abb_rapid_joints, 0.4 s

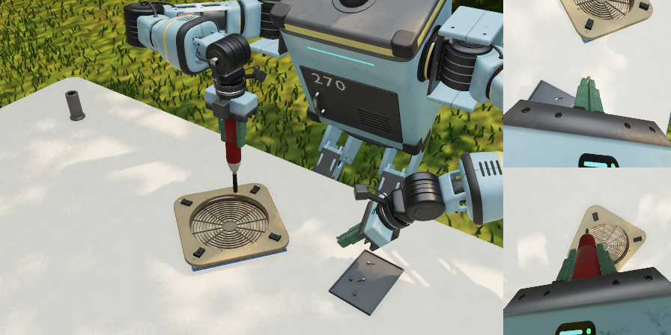R joints 125 39 -87 123 98 -93 85, 401 -135 191, -1 -1 -100, -1 100 -1, 36. L joints 113 66 -108 125 -91 35 -24, 422 175 60, 16 -62 -77, -97 -24 -1, 2. Torso joints 378. Base. Camera 1142 477 837, -63 -48 -61, -59 81 -2
T_ROB_R: MoveAbsJ [124.7,38.8,-86.7,123.3,97.9,-93.4,84.6], vmax, fine, tool0;
T_ROB_R: g_MoveTo 35.6;
T_ROB_L: MoveAbsJ [113.0,66.2,-108.3,125.2,-90.9,34.6,-24.3], vmax, fine, tool0;
T_ROB_L: g_MoveTo 1.6;
Set_torso [378.4];
Set_base [0.0,0.0,0.0];

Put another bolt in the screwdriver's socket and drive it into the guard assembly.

T_ROB_R: MoveAbsJ [124.3,38.9,-87.0,123.3,97.3,-93.1,84.5], vmax, fine, tool0;
T_ROB_R: g_MoveTo 25.6;
T_ROB_L: MoveAbsJ [98.1,68.4,-101.8,128.0,-115.8,12.6,-1.1], vmax, fine, tool0;
T_ROB_L: g_MoveTo 0.1;
